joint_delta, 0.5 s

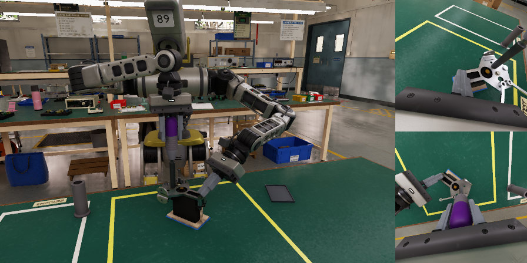R joints 97 13 -82 81 -85 100 58, 465 -15 1016, 1 0 -100, 17 -98 0, 36. L joints 55 44 -68 95 -93 39 -28, 521 69 865, 35 -72 -60, -90 -44 0, 0. Torso joints 377. Base. Camera 1174 -16 1234, -95 10 -28, 11 99 -1

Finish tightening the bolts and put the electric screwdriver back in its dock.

R495498496492504503495490 L499495494492498505498500 B500500500
